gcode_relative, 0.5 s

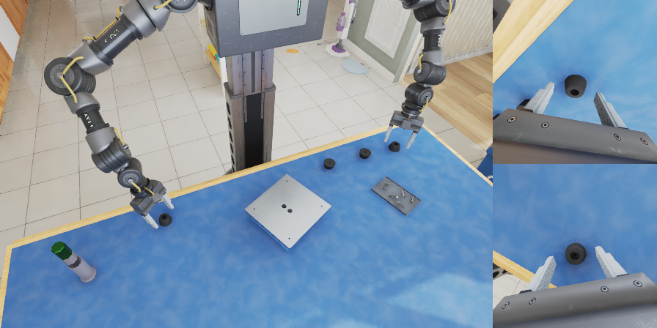R 364 -478 36, 22 22 -95, 71 -71 0, 76. L 322 497 34, 22 -22 -95, 71 71 0, 76. Base. Camera 981 -349 929, -63 18 -75, 31 95 -2

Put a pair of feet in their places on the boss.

T1 G91 G1 X-0.1 Y0.4 Z-16.1
T2 G91 G1 X-1.4 Y-0.8 Z-16.6
